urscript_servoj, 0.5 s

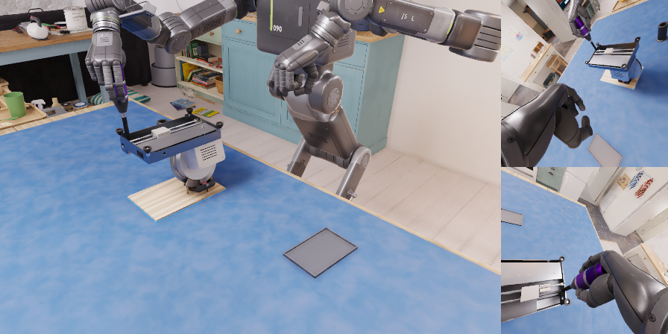R joints 72 6 -33 56 55 -83 -21, 630 -32 308, -2 4 -100, 62 79 2, 28, tips 14 28 124, 24 71 125, 6 70 125, -10 43 56, -22 41 51. L joints 69 80 -55 121 90 -67 6, 401 297 322, 0 0 -100, -82 57 0, 3, tips 18 -33 106, 18 -60 108, 7 -43 74, -10 -40 66, -22 -39 59. Torso joints 342. Base. Camera 1058 834 621, -62 -62 -49, -71 70 0
servoj([1.2558, 0.1010, -0.5829, 0.9857, 0.9587, -1.4555, -0.3695]) # right
rq_move(181) # right
set_thumb([0.014, 0.028, 0.124]) # right
set_index([0.024, 0.071, 0.125]) # right
set_middle([0.006, 0.070, 0.125]) # right
set_ring([-0.010, 0.043, 0.056]) # right
set_little([-0.022, 0.041, 0.051]) # right
servoj([1.2044, 1.3925, -0.9600, 2.1120, 1.5738, -1.1648, 0.1012]) # left
rq_move(246) # left
set_thumb([0.018, -0.033, 0.106]) # left
set_index([0.018, -0.060, 0.108]) # left
set_middle([0.007, -0.043, 0.074]) # left
set_ring([-0.010, -0.040, 0.066]) # left
set_little([-0.022, -0.039, 0.059]) # left
set_torso([0.342])
set_base([0.000, 0.000, 0.0000])

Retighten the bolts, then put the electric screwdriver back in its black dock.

servoj([1.2846, 0.0896, -0.5691, 0.9070, 1.0323, -1.4847, -0.5351]) # right
rq_move(221) # right
set_thumb([0.018, 0.061, 0.110]) # right
set_index([0.022, 0.057, 0.121]) # right
set_middle([0.006, 0.052, 0.118]) # right
set_ring([-0.010, 0.043, 0.057]) # right
set_little([-0.021, 0.041, 0.052]) # right
servoj([1.2045, 1.3945, -0.9595, 2.1143, 1.5749, -1.1643, 0.1018]) # left
set_thumb([0.017, -0.033, 0.107]) # left
set_middle([0.006, -0.043, 0.074]) # left
set_ring([-0.010, -0.040, 0.065]) # left
set_little([-0.021, -0.040, 0.060]) # left
set_base([0.000, 0.000, -0.0001])
